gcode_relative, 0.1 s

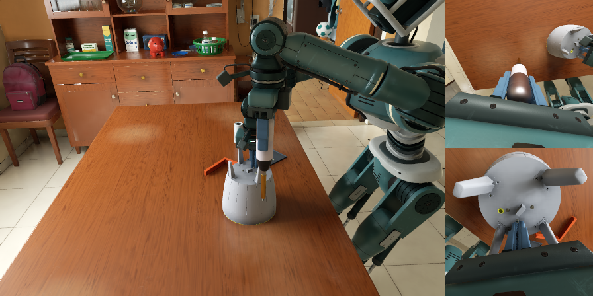R 474 92 155, -5 -15 -99, 96 -28 0, 2. L 492 394 397, -1 0 -100, -38 -93 0, 36. Base. Camera 595 1004 716, -2 -88 -48, -100 3 -3

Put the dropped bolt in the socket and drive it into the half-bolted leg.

T1 G91 G1 X0.0 Y0.0 Z6.0 A0.0 B0.0 C0.0 S0.1
T2 G91 G1 X0.0 Y0.0 Z0.0 A0.0 B0.0 C0.0 S0.4
